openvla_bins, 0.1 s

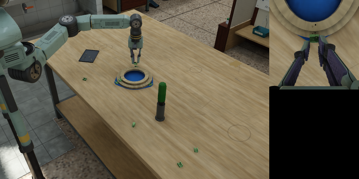R 7 -180 1617, 0 78 62, -100 -5 7, 19. Base. Camera 927, 0 -78 -62

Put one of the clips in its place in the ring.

129 129 130 128 128 128 24 128 128 128
